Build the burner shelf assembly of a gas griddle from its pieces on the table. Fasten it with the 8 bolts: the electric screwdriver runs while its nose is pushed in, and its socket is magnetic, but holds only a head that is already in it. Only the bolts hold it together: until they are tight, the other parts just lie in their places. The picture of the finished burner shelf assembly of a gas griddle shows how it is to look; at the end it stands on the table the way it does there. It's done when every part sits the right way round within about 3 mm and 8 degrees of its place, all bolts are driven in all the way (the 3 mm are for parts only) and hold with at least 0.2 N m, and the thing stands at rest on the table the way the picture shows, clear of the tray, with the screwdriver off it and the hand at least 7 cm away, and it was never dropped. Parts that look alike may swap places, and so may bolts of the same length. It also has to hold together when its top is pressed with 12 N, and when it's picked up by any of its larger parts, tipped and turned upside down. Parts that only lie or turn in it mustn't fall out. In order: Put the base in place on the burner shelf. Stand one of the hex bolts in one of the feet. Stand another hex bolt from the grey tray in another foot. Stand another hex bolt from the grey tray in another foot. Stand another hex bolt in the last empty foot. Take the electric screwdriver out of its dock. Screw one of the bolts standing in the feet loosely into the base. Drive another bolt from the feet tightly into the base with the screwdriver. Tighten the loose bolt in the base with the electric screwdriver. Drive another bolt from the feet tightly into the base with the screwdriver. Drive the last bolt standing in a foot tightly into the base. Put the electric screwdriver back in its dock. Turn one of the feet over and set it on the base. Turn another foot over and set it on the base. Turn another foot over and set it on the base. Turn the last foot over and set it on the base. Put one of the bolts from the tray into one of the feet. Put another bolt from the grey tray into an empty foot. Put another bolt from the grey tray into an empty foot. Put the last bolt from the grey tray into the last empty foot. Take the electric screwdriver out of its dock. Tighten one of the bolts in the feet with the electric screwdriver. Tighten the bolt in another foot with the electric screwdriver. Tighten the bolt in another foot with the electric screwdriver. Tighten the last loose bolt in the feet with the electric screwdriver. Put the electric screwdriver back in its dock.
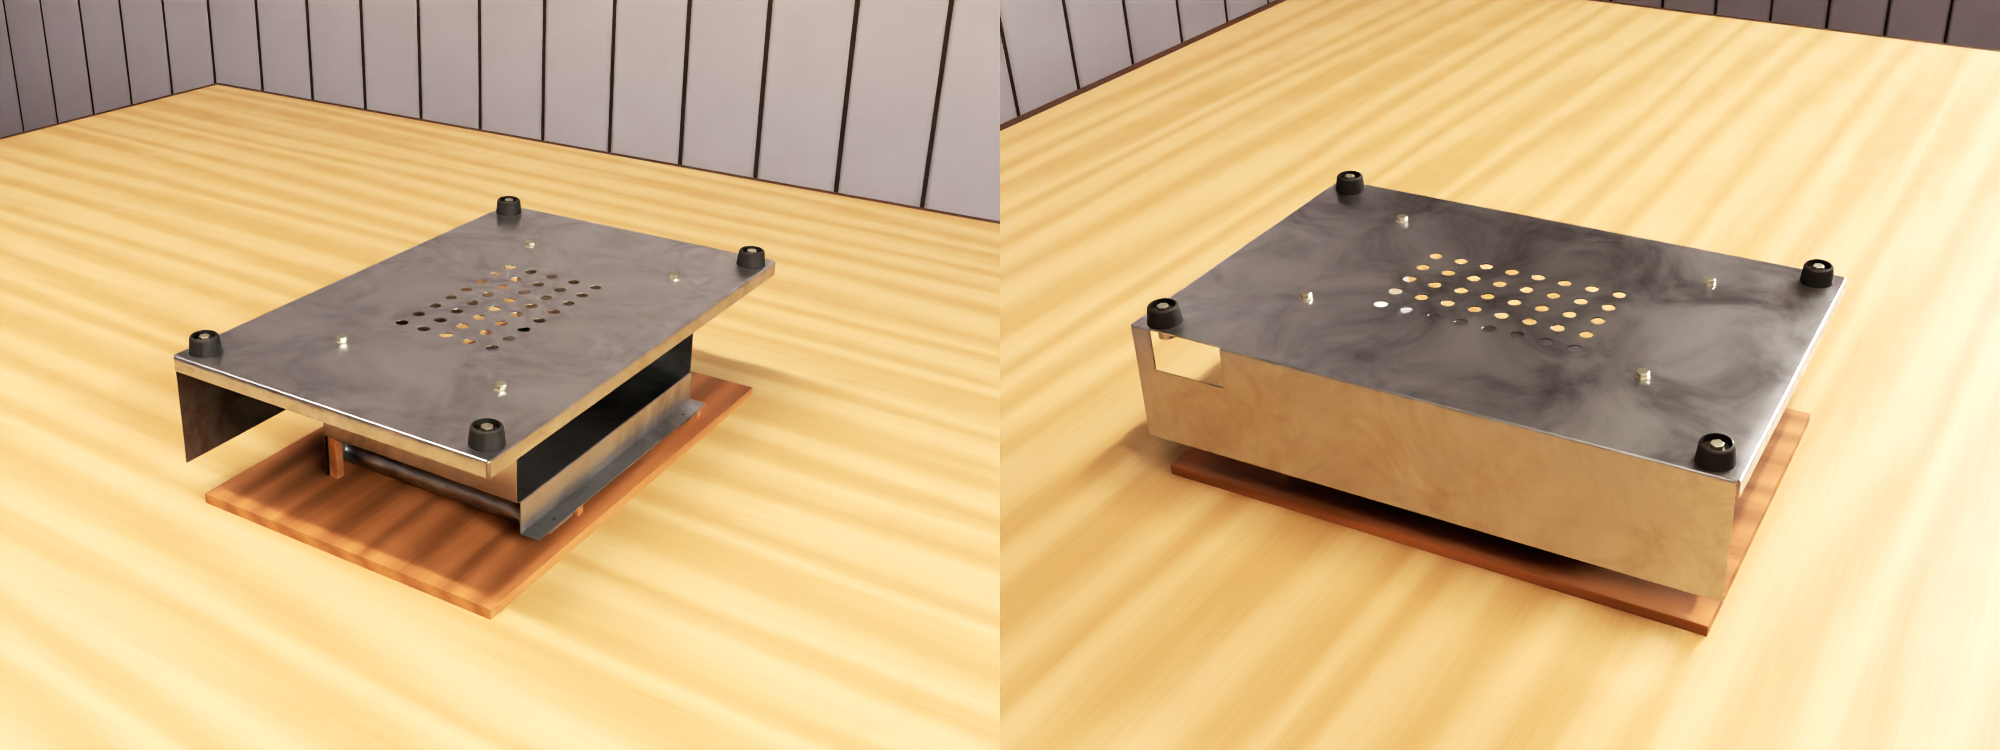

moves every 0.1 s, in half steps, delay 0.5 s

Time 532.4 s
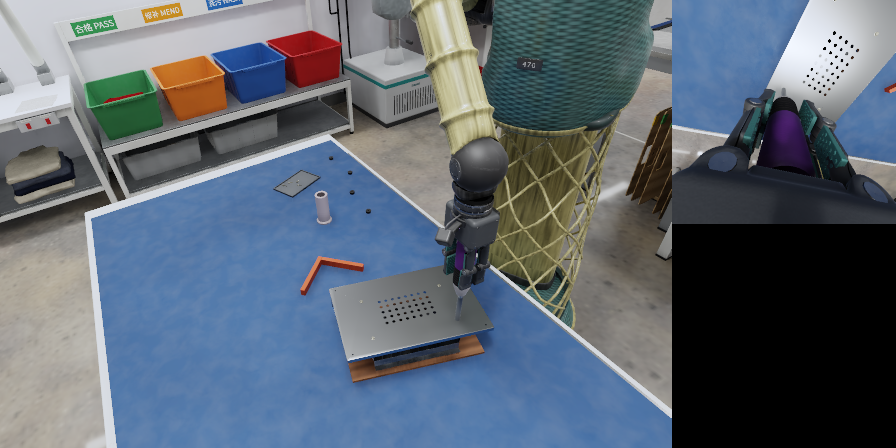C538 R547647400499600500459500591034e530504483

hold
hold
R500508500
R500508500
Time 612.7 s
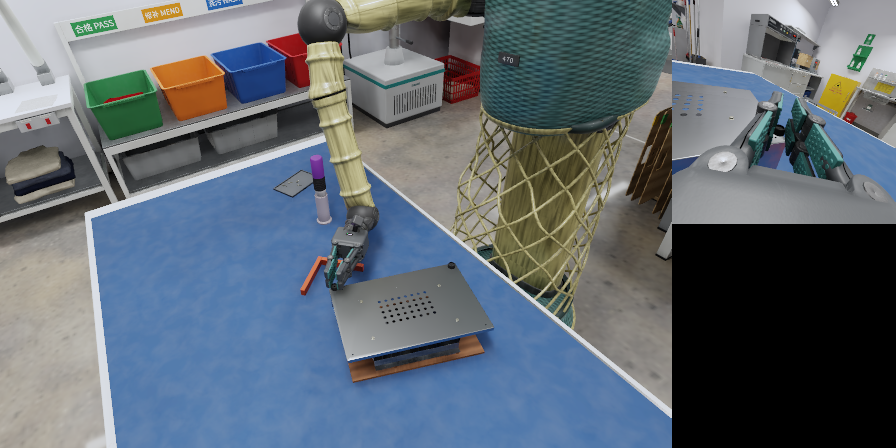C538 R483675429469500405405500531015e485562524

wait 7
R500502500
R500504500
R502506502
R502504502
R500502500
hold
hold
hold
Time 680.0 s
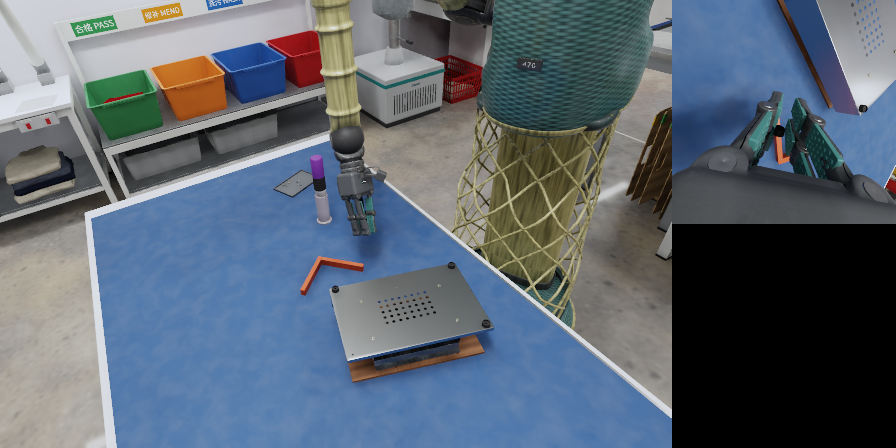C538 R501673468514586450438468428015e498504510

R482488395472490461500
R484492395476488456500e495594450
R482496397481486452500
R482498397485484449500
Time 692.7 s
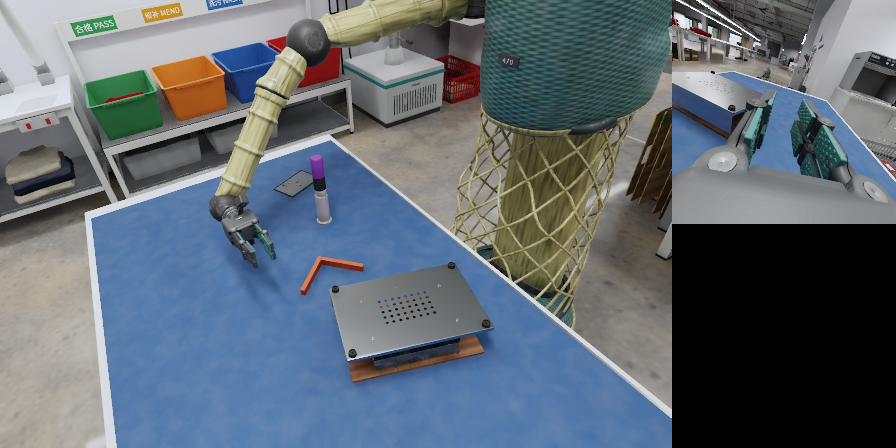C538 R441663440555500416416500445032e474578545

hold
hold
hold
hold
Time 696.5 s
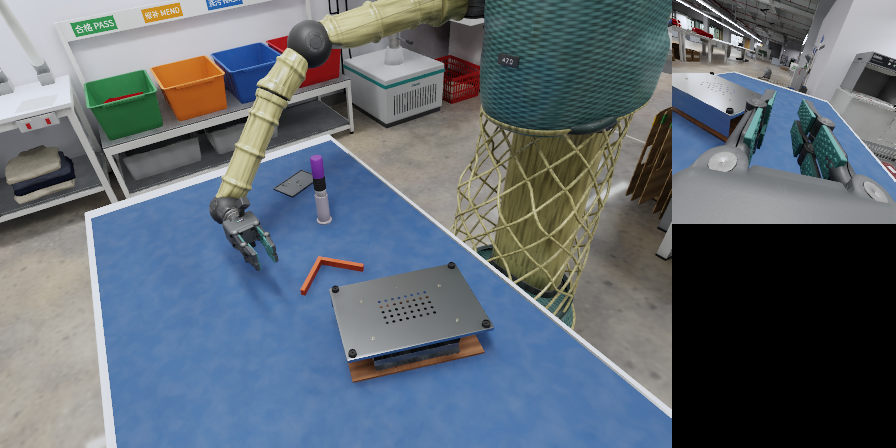C538 R442662438555500417417500445032e475579544

R511480595543498530500
R512480599547498532500
R512482601551500531500
R510484602551504531500e562360474
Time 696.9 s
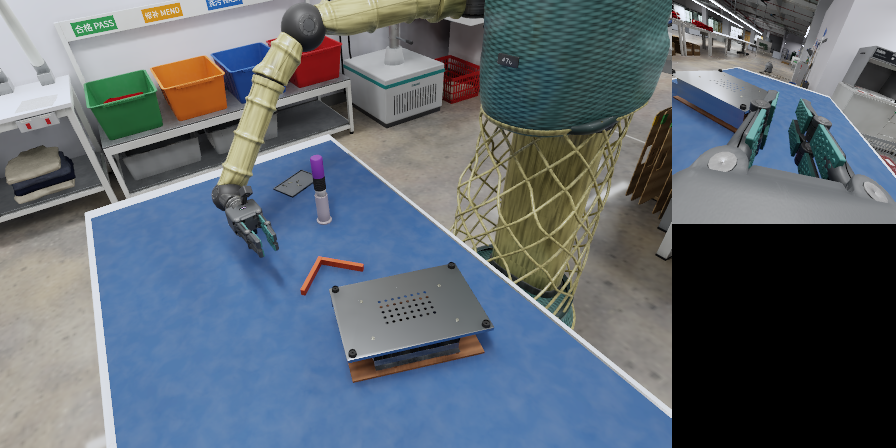C538 R442661449554507416416500446026e471567551

R508488598551514529500
R507494590549526525500
R504500582546538520500
R502510578544546516500e563432450
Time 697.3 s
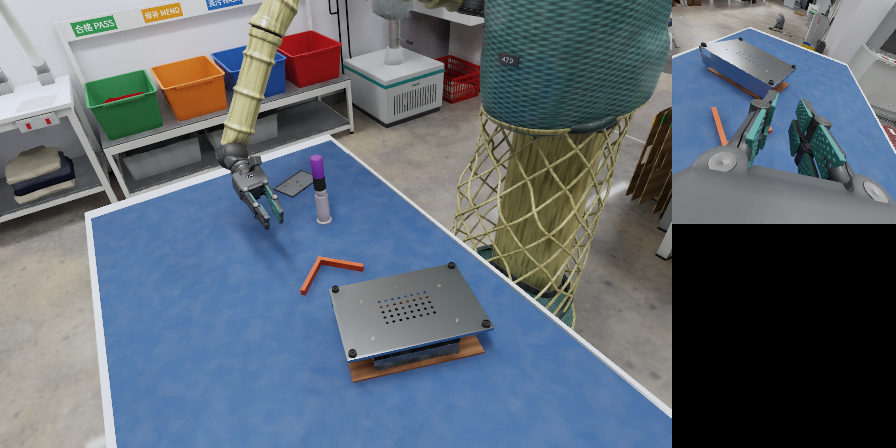C538 R445657470549541423416500446026e473536556

R497516577543552512500
R495520575545554508500
R495526577547556503500
R492534583544560498500
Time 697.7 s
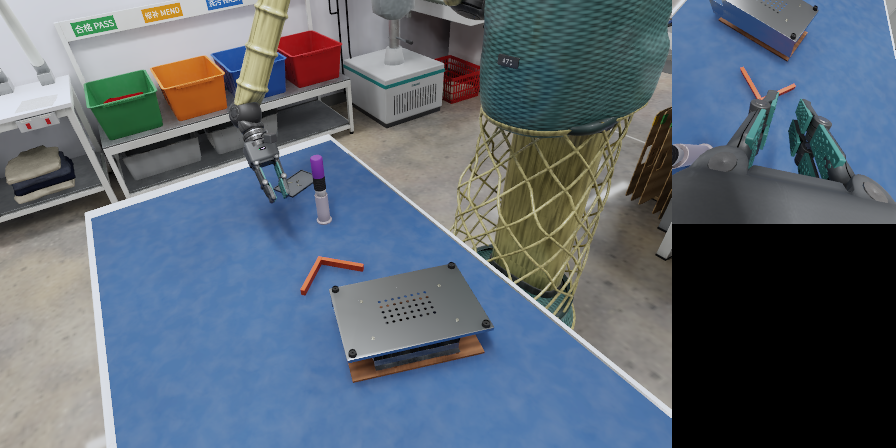C538 R447655492529574440410500456026e486509552

R489538590536562496500e552548390
R489538596526564495500
R489538597516564496500
R490536599508564497500
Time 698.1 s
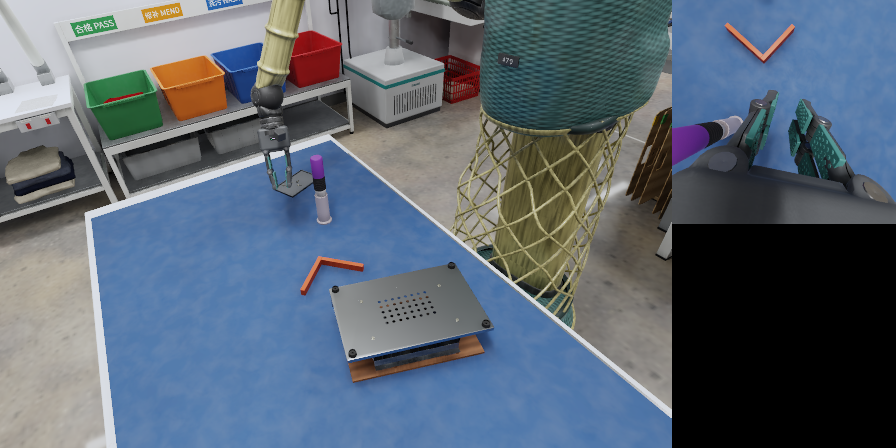C538 R446658509504592460400501493026e499498540

R490534599502564500500e462526524
R491534597502562502500
R493536595502558500500
R495540595502554500500
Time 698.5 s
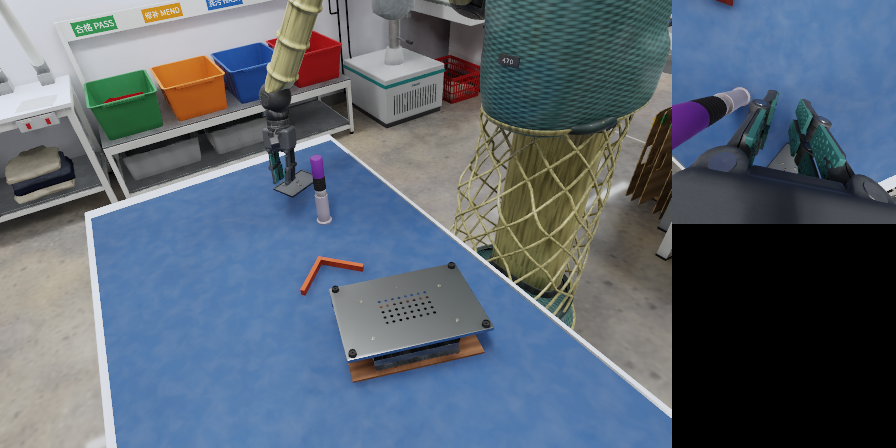C538 R445665528495599486408501538026e508505521

R496548587500546502500e450536545
R497560575500534502500
R499564554500522500500
R501562528502510500500
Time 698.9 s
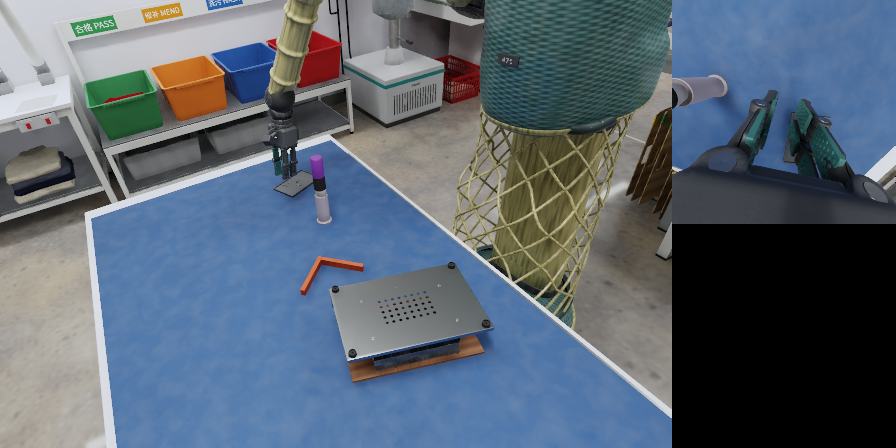C538 R442673550491599492436500577026e500511525

R501552508e478546506
R502540502
R500522500
R500508500
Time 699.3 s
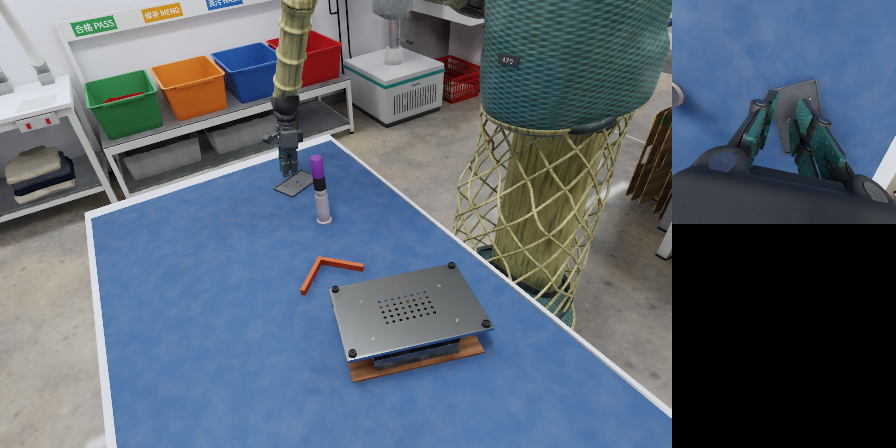C538 R442684569489599496466500594026e489519535

hold
hold
hold
hold
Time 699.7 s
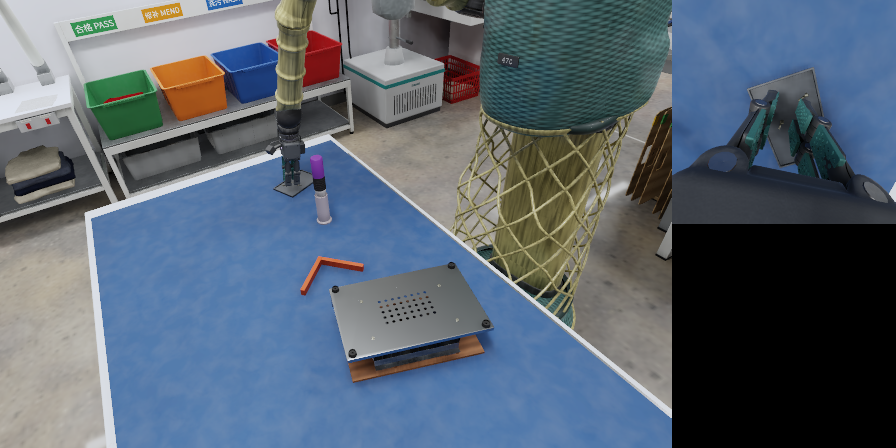C538 R442696572489599497470500595026e483529539

hold
hold
hold
hold
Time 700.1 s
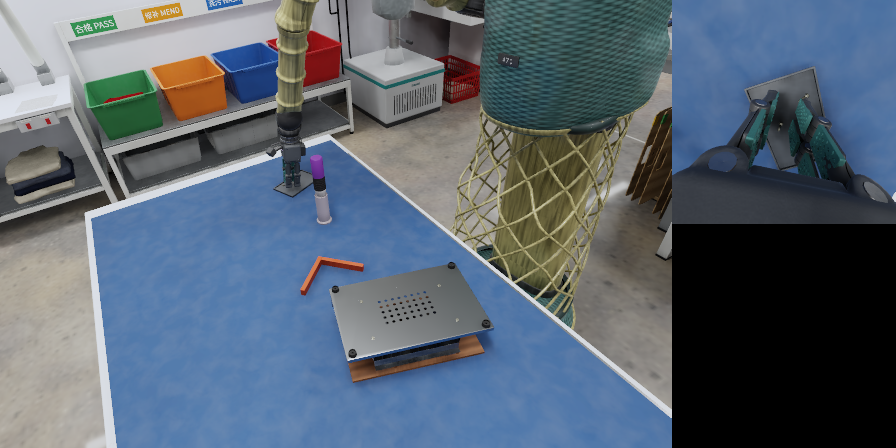C538 R442697573489599497470500595026e483530539

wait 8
R500500500500502500487
hold
R500502502
R500504502
R502506502
R502506502
R502506500
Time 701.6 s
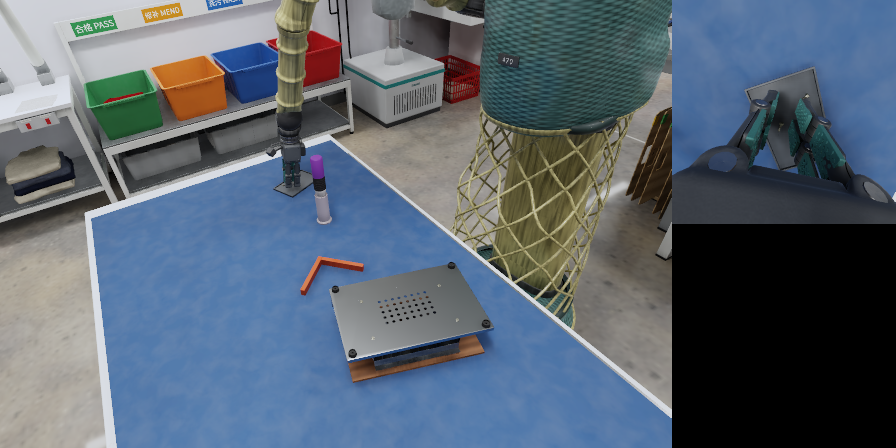C538 R441697573489599497471500596017e482530539

R500506500
R500506500
R502506500e500510496
R502506500
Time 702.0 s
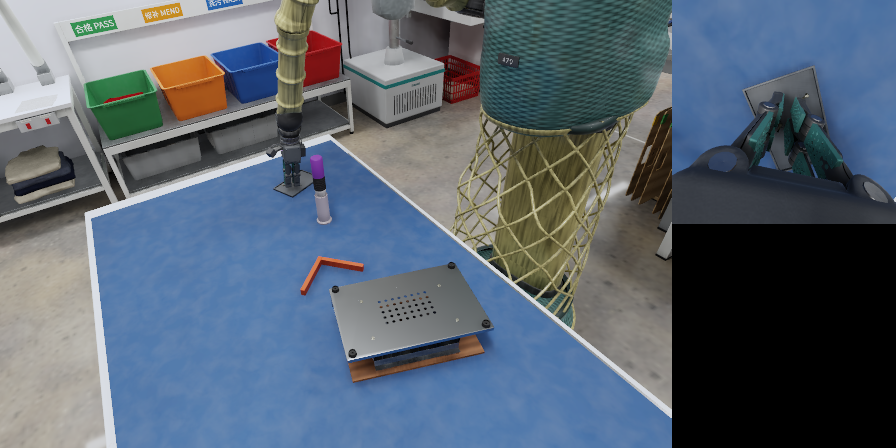C538 R442698573489599497471500596013e482531539

R500506500
R500506498
R500500500
hold
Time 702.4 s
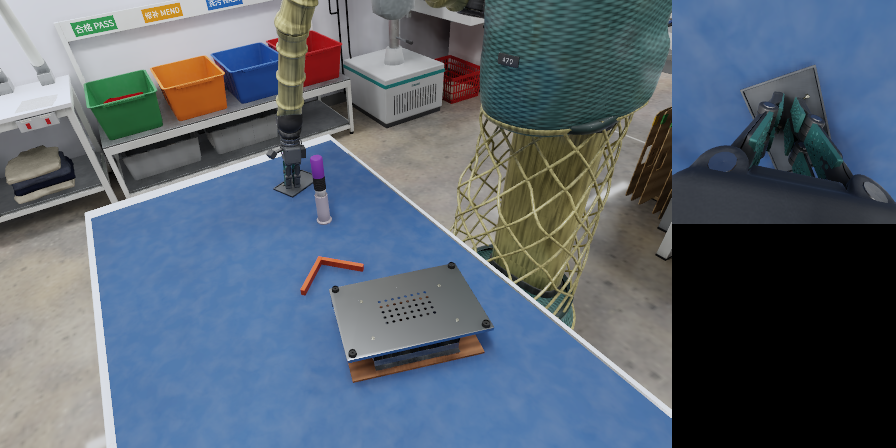C538 R442700573489599497471500596013e482533539

hold
hold
hold
hold
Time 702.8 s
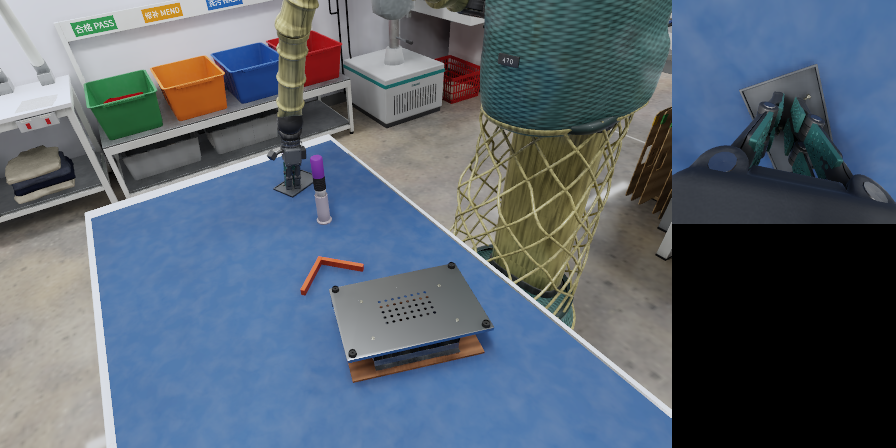C538 R442700573489599497471500596013e481533539

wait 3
R500500500498500502500
R498498500
hold
R500500500
hold
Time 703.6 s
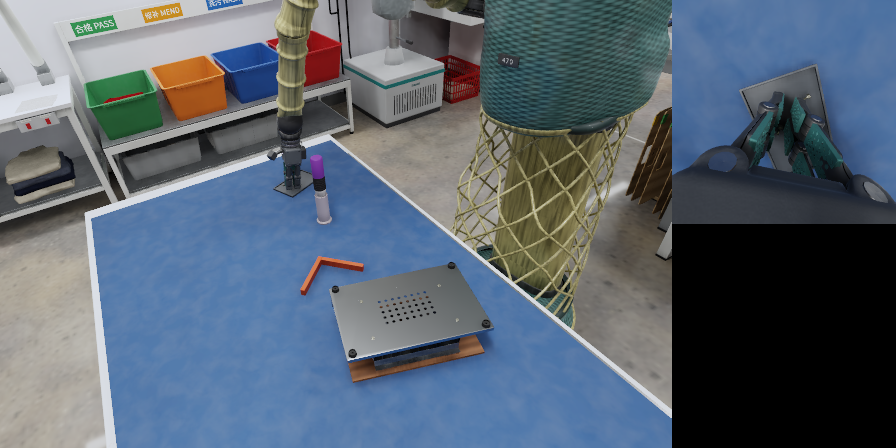C538 R442700573489599497471500596013e481533539

hold
hold
hold
hold
hold
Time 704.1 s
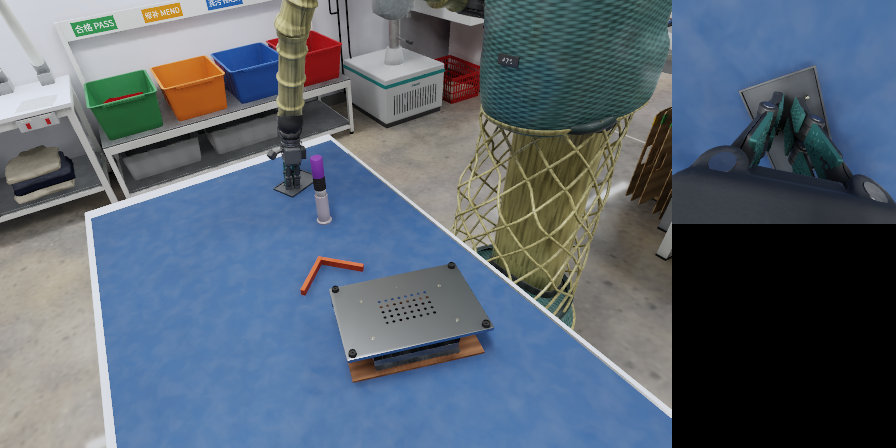C538 R441700573488599496471500596013e481533540

R500498500500500500495
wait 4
R502502498
R502502500500500500495
R500502500
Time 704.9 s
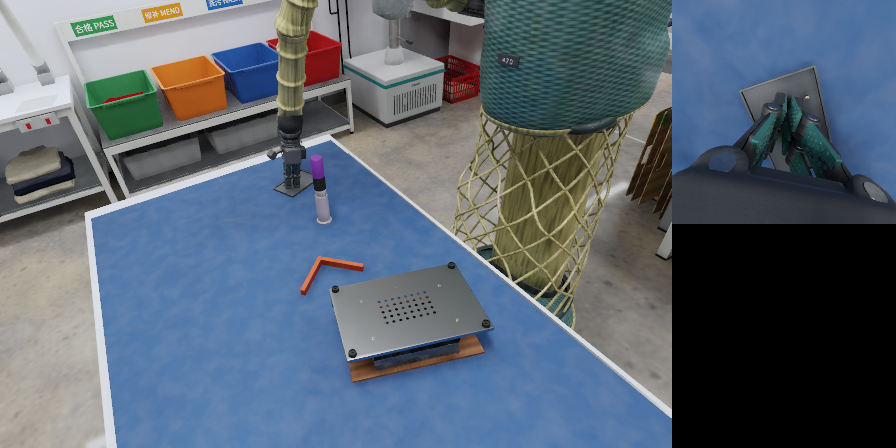C538 R441700573488599496471500596007e481533540

hold
hold
hold
hold
hold
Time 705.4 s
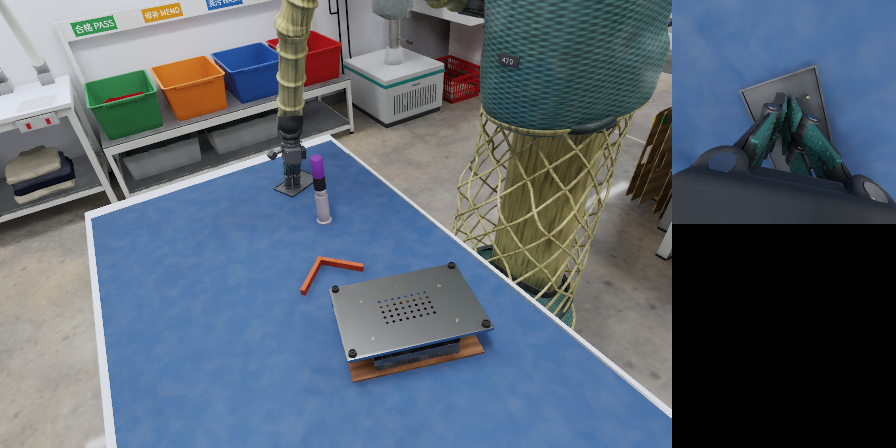C538 R441701573488599496471500596007e481533540

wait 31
R500490498
R502470498
R501444494496498502500e516450502
R503420486490496503500
R507412469482490504500e523416526
R509416447469480509500e516420541
R513430426459472514500
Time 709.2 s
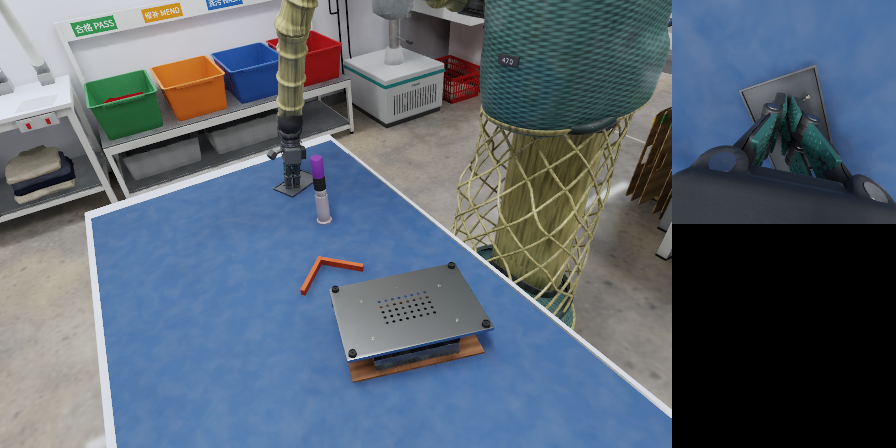C538 R441700573488599496471500596006e481532540

R513444412453466517500e497460553
R517458402452462519500
R516466396454458519500e484498542
R516468394457458516500
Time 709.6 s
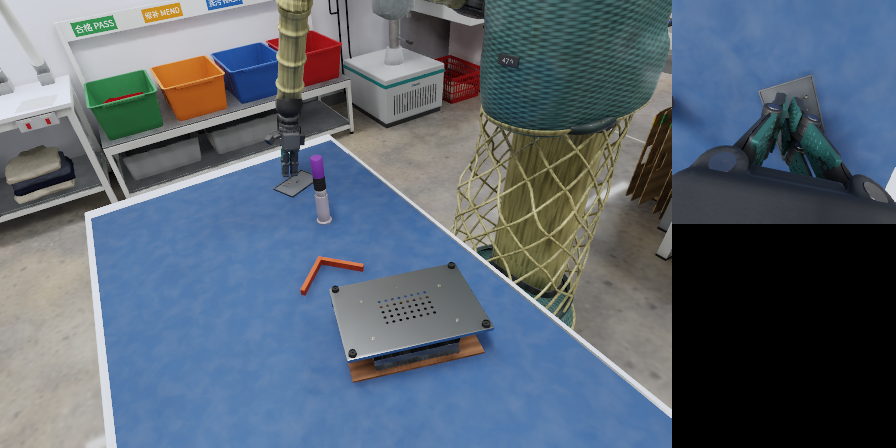C538 R442684569486598488467506594006e486518543

R516472394461456512500e482514526
R516472394464456506500
R514474392466456501500e481528510
R512478394465454495500e480540500
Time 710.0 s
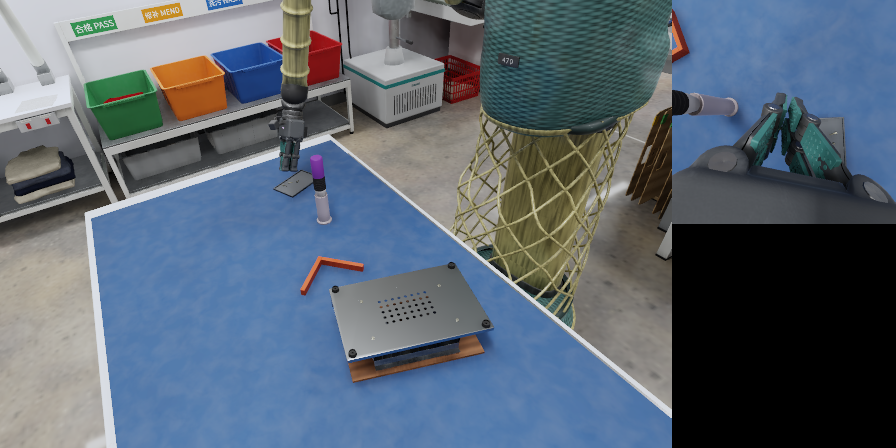C538 R445671548481585451441530574006e486508554

R510484393465452489500
R510486393467454487500e478566480
R508490395471458489500
R512494392476462496500
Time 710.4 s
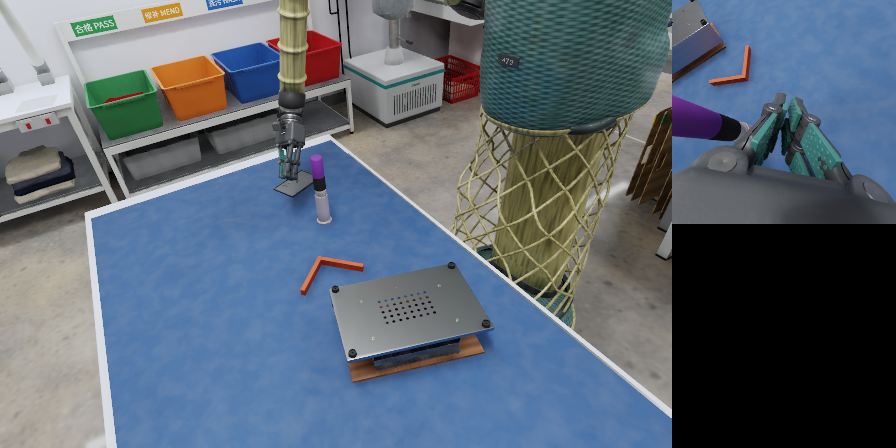C538 R448665528493569428421540546006e483510557

R514494392479470510500e500546460
R516496394480478522500
R518498394481484528500e516518454
R518500396483486532500
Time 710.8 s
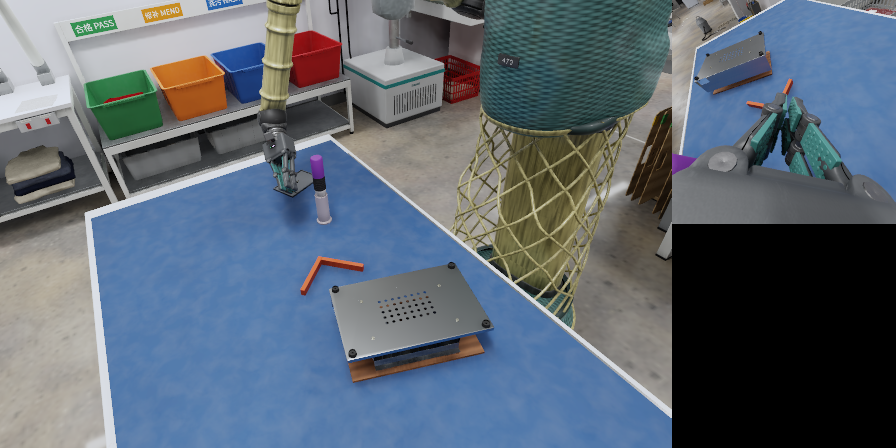C538 R450661505524549416414551506006e479520555

R520500394483486534500
R520502394485488532500e521516450
R518504392487490527500
R518506394488492523500e523524448
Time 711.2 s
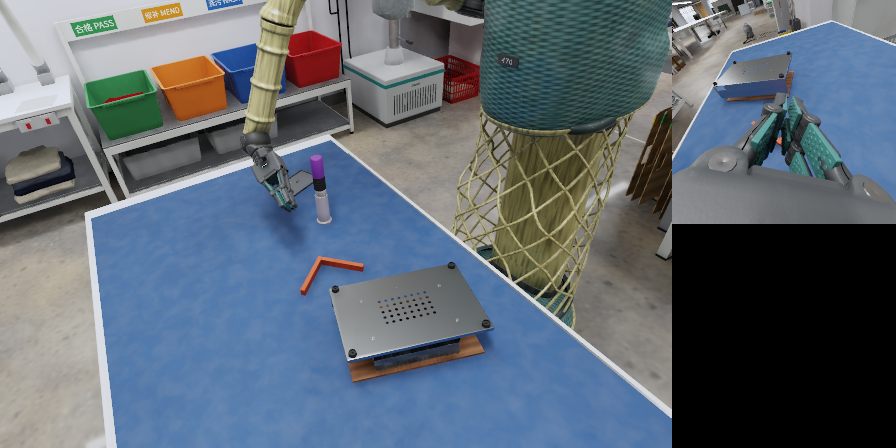C538 R452660482542538417414545477006e479530546

R516510398492494517500
R513518410495496513500
R511528429497498508500
R509534453
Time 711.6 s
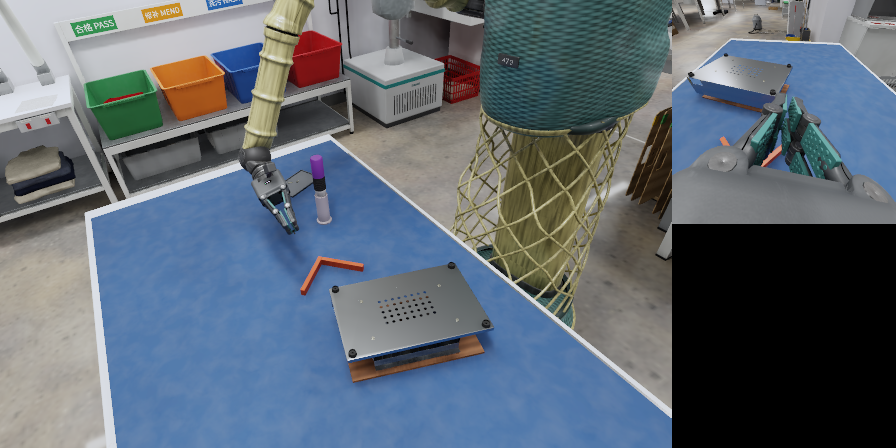C538 R456660459542537417409520463006e483533536

R507534473e506538481
R505526489
R502512498
hold
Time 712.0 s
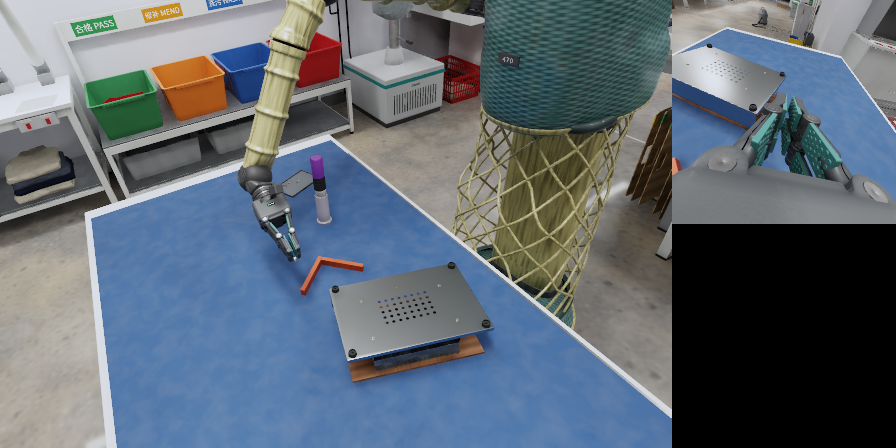C538 R459662437542537418410505456006e488540525

hold
hold
hold
hold
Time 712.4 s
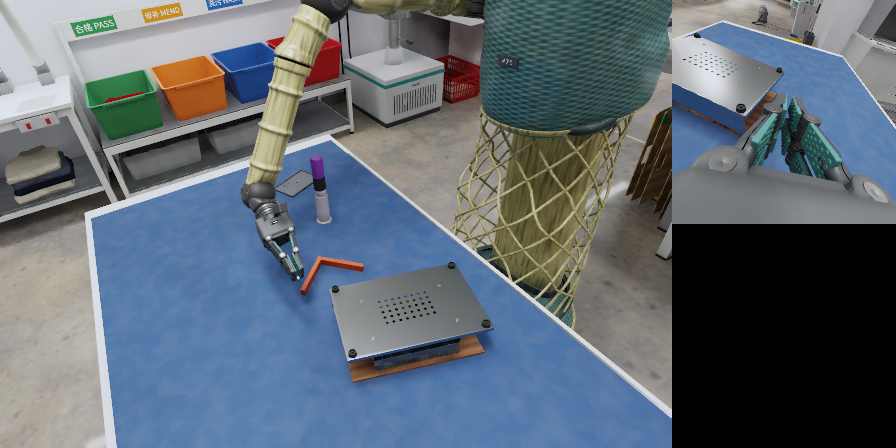C538 R461669430542537417410504456006e489548521

hold
Re480504526
Re461508552
R498500502e456512563
Re460516560
Re462520560
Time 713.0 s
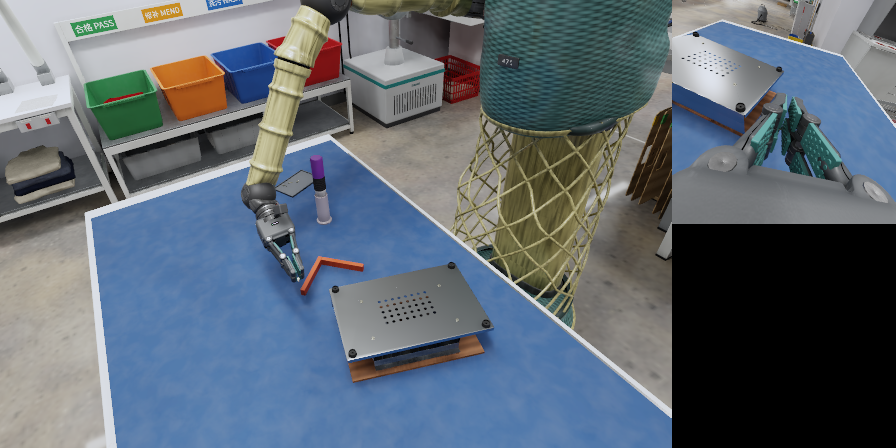C538 R461669430542537417410504456006e489548521

Re466522560
Re468526559
Re469530557
Re473530555
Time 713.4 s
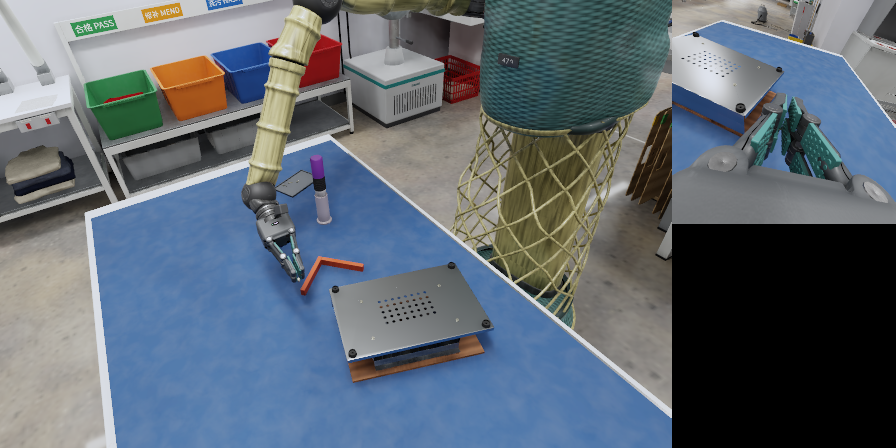C538 R461669430542537417410504456006e483549530

Re477534552
Re479536550
R500496500498500500500e481534548
R500500502e484534542
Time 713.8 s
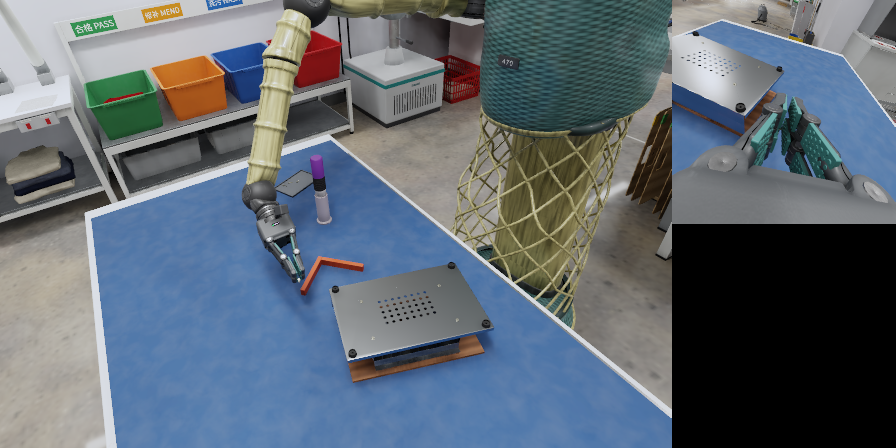C538 R461669429542538417410504456006e474555546

hold
hold
hold
hold
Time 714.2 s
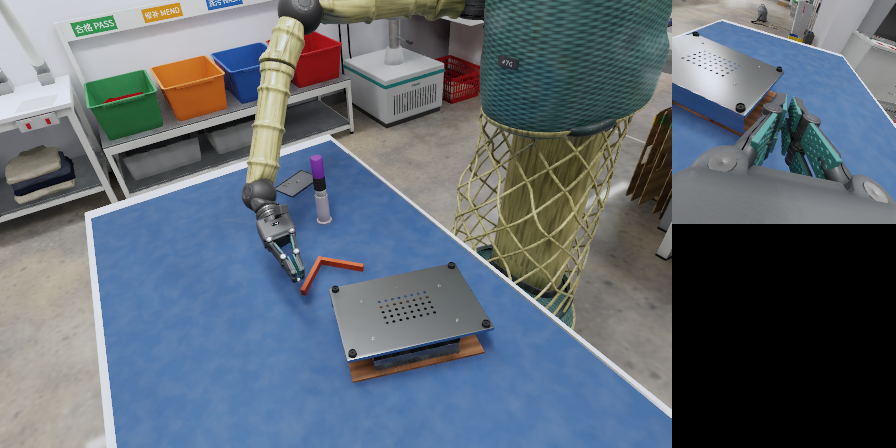C538 R461669429542538417410503456006e470561555

hold
hold
hold
hold
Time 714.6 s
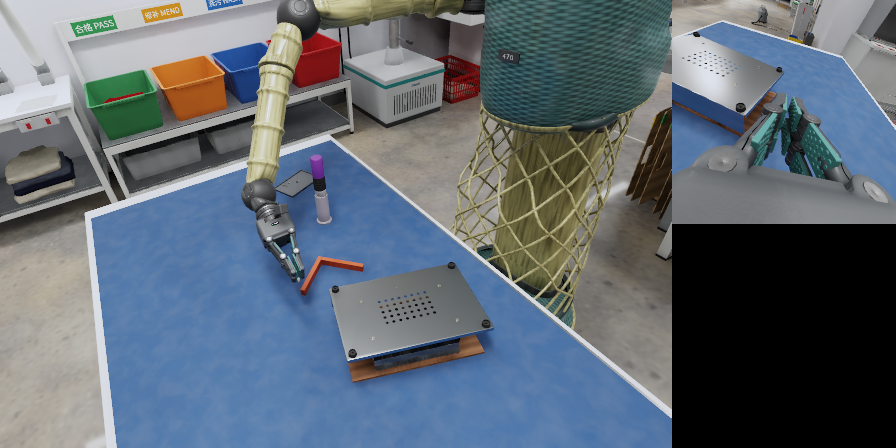C538 R461669430542537417410503456006e468566560

hold
hold
hold
hold
hold
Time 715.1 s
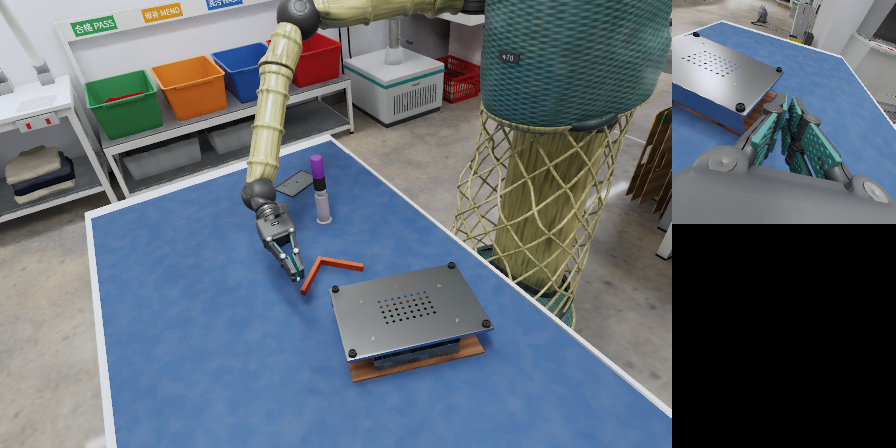C538 R461669430542537417410503456006e468565560

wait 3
R512500497
R528500495502500500500
R546500494
R557500490
R561502490
R560502492
R550504493
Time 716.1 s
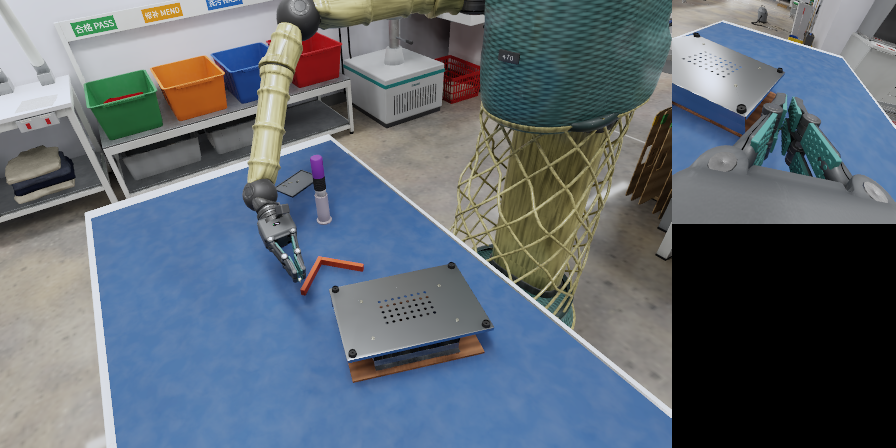C538 R463669429542537417410503456006e468565560

R542504494
R526508495
R512510497
R504508500
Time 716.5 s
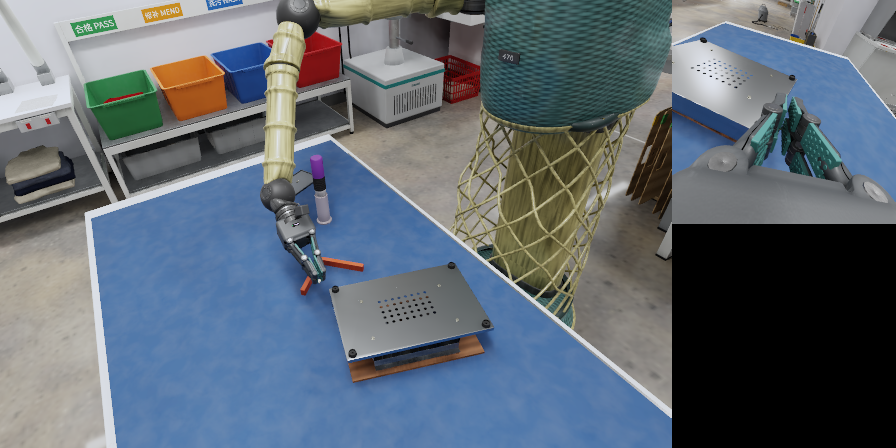C538 R476669427542538417410504456006e468565561

R502504500
hold
hold
hold
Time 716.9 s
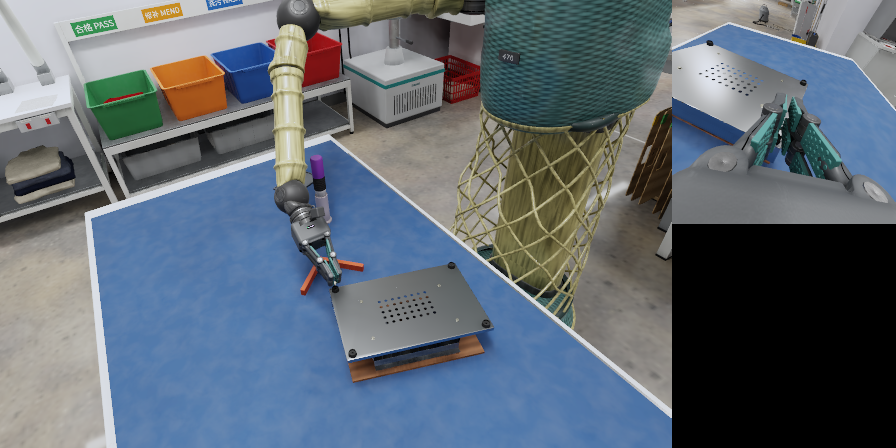C538 R482671426542538417410504456006e468566561

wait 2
R500502500
R500506500
R500506500
R500504500
hold
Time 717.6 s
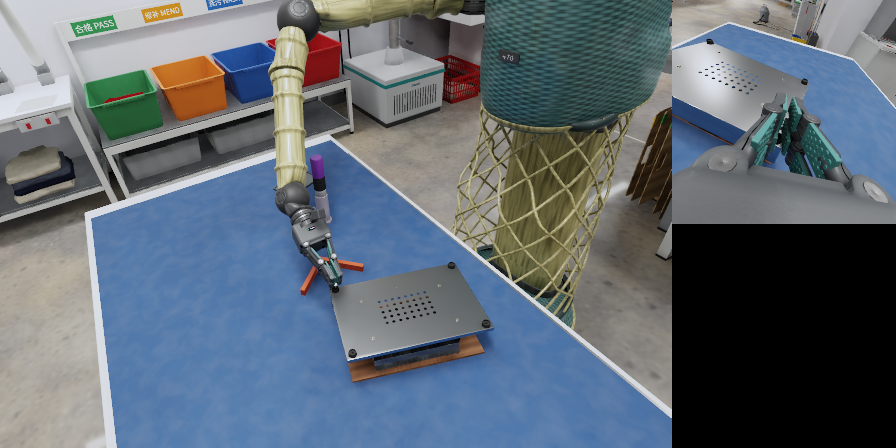C538 R482672426542538417410504456006e468567561

hold
R500502500
hold
R500504498
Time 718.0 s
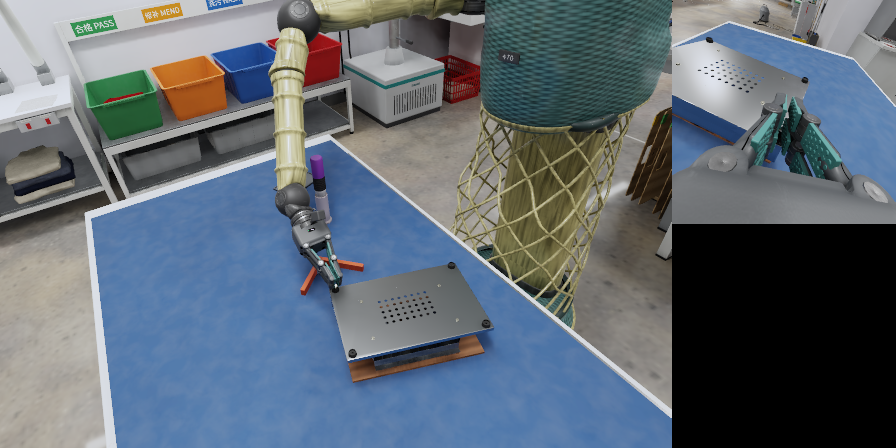C538 R482673426542538417410504456006e468568561

hold
R502500498
R504500500
R502500498
R500502498
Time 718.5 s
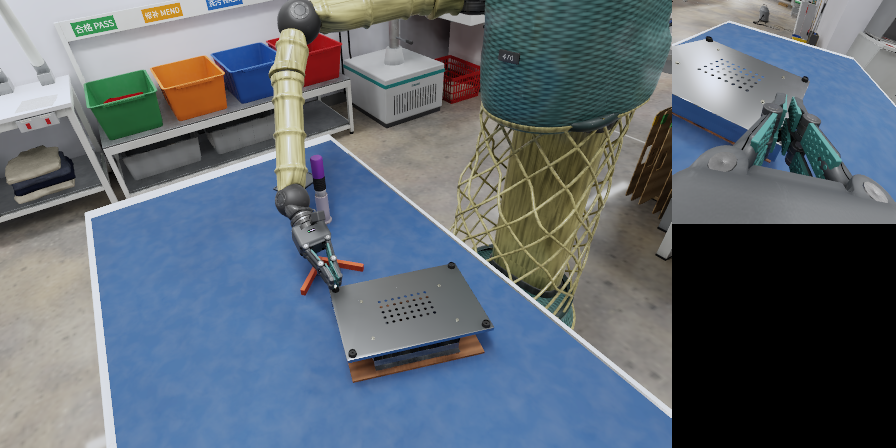C538 R482673426542537417410504456006e468569561

hold
R502502498
hold
R500502498
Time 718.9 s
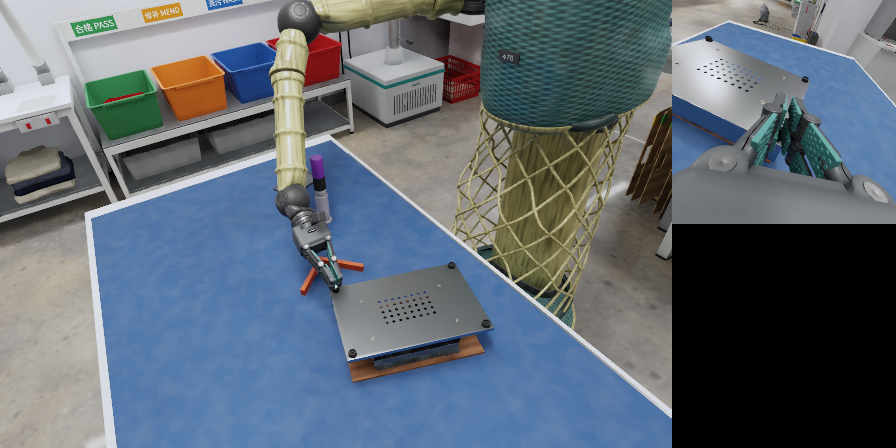C538 R482673426542538417410504456006e468569561

R500502500
hold
hold
hold
hold
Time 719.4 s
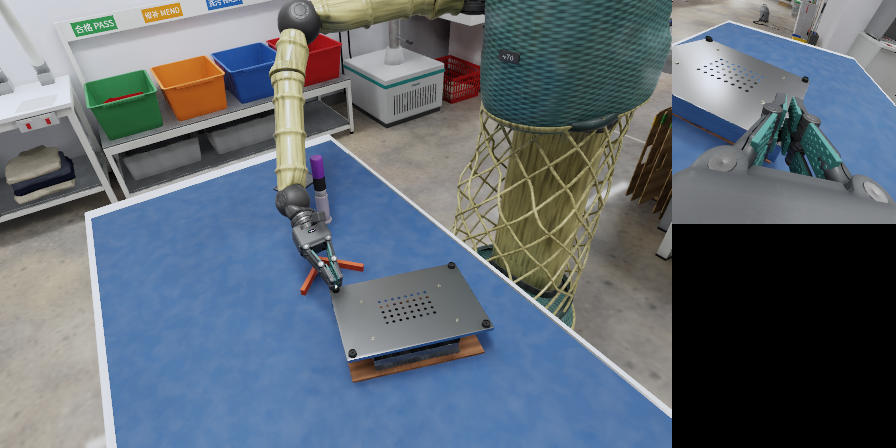C538 R482673426542538417410504456006e468569560

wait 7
R500500500498500500500
R500500502494500499500
R498500504487500495500
R497500506479498492500
R495502509475498490500
R495504509473500491500
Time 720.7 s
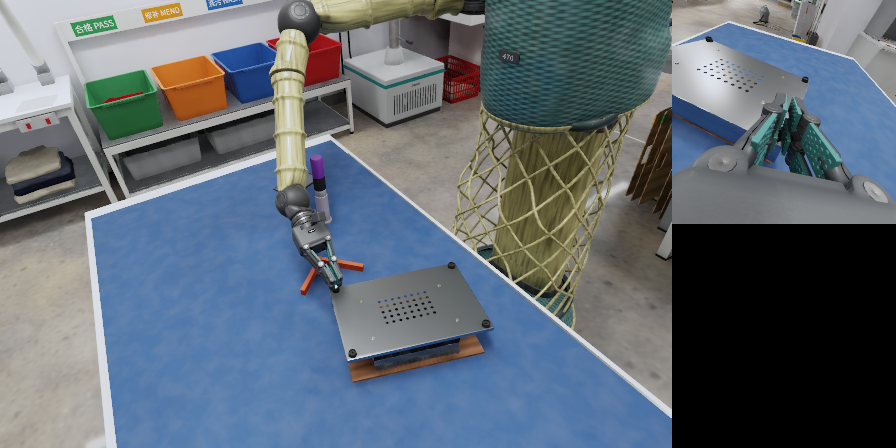C538 R482673426542537417410504456006e468569560

R497502506475500490500
R497502506479500492500
R496500504483500494500
hold
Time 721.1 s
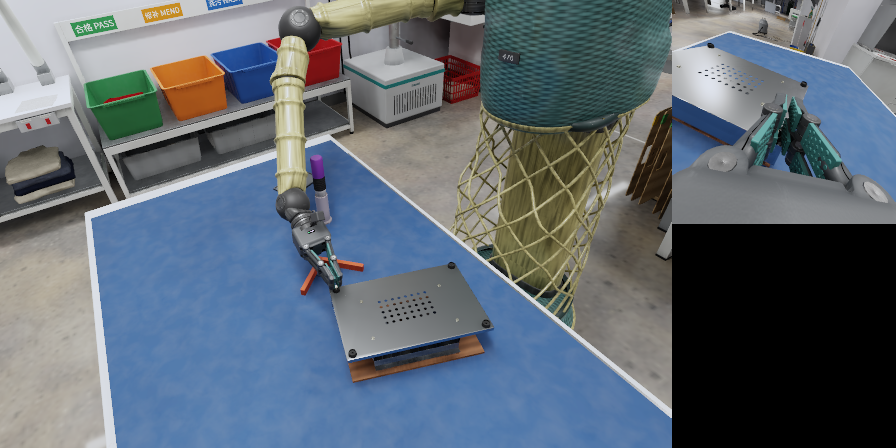C538 R482673427544528415411502455006e467576564

hold
hold
R502500500
hold
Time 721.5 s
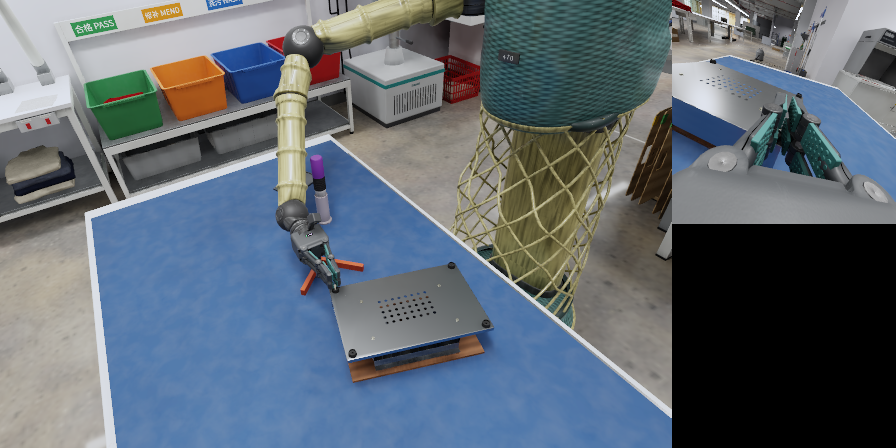C538 R481674428545510411411500454006e468588569

hold
hold
R502500500
hold
hold
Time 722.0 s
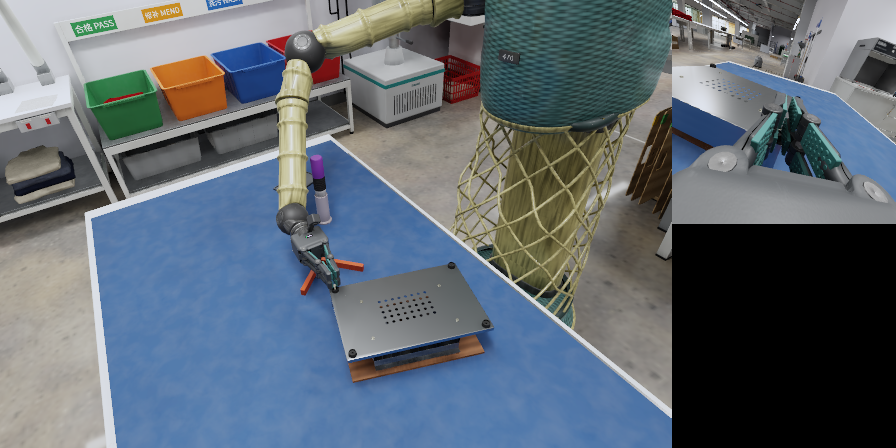C538 R481674429545506411411500455006e468591569

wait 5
R502500500498500500518
hold
hold
R500500500
hold
hold
hold
